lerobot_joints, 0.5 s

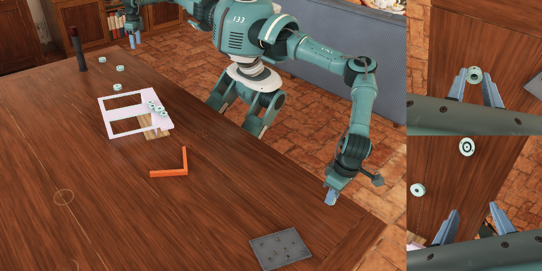R joints 95 104 -89 120 -88 96 71, 289 -471 924, 0 0 -100, -82 -57 0, 55. L joints 67 92 -83 67 -83 76 65, 313 686 825, 0 -1 -100, 100 2 0, 27. Torso joints 331. Base. Camera 1012 867 1554, -51 -57 -64, -76 65 2
{"right_j1.pos": 94.9, "right_j2.pos": 103.8, "right_j3.pos": -89.1, "right_j4.pos": 119.8, "right_j5.pos": -88.1, "right_j6.pos": 95.5, "right_j7.pos": 71.4, "right_grip.pos": 50, "left_j1.pos": 67.1, "left_j2.pos": 92.4, "left_j3.pos": -83.2, "left_j4.pos": 67.1, "left_j5.pos": -82.7, "left_j6.pos": 75.7, "left_j7.pos": 65.0, "left_grip.pos": 25, "t1.pos": 331.4, "forward.pos": 0.0, "left.pos": 0.0, "turn_left.pos": 0.0}

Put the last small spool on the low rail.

{"right_j1.pos": 94.9, "right_j2.pos": 103.8, "right_j3.pos": -89.1, "right_j4.pos": 119.8, "right_j5.pos": -88.1, "right_j6.pos": 95.5, "right_j7.pos": 71.3, "right_grip.pos": 50, "left_j1.pos": 67.1, "left_j2.pos": 92.4, "left_j3.pos": -83.2, "left_j4.pos": 67.3, "left_j5.pos": -82.8, "left_j6.pos": 75.7, "left_j7.pos": 65.2, "left_grip.pos": 22, "t1.pos": 331.4, "forward.pos": 0.0, "left.pos": -30.9, "turn_left.pos": 0.0}
